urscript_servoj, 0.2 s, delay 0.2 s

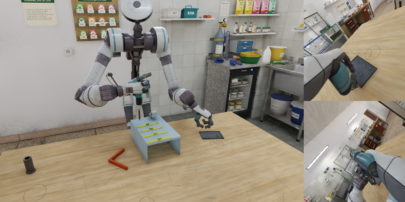R joints 41 34 -17 98 124 -66 23, 625 -104 409, -54 84 5, 84 53 3, 0, tips 85 117 98, 32 51 85, 6 51 84. L joints 28 12 -14 102 -24 -93 61, 676 291 43, 4 9 -100, -60 -80 -10, 0, tips 24 -45 133, 27 -72 136, 9 -54 93. Torso joints 530. Base. Camera 1755 -470 752, -88 30 -37, 33 94 -1
servoj([0.7219, 0.5961, -0.2995, 1.7062, 2.1692, -1.1518, 0.3971]) # right
rq_move(255) # right
set_thumb([0.085, 0.117, 0.098]) # right
set_index([0.032, 0.051, 0.085]) # right
set_middle([0.006, 0.051, 0.084]) # right
servoj([0.4832, 0.2154, -0.2402, 1.7758, -0.4218, -1.6246, 1.0662]) # left
rq_move(255) # left
set_thumb([0.024, -0.045, 0.133]) # left
set_index([0.027, -0.072, 0.136]) # left
set_middle([0.009, -0.054, 0.093]) # left
set_torso([0.530])
set_base([0.000, 0.000, 0.0000])

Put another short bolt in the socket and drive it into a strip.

servoj([0.6869, 0.5991, -0.2885, 1.6760, 2.1796, -1.1876, 0.3406]) # right
set_thumb([0.083, 0.118, 0.098]) # right
set_index([0.032, 0.053, 0.078]) # right
set_middle([0.007, 0.053, 0.077]) # right
servoj([0.4813, 0.2171, -0.2120, 1.7324, -0.3565, -1.6251, 1.1396]) # left
set_thumb([0.024, -0.044, 0.133]) # left
set_middle([0.009, -0.054, 0.092]) # left
set_base([0.000, 0.000, -0.0001])
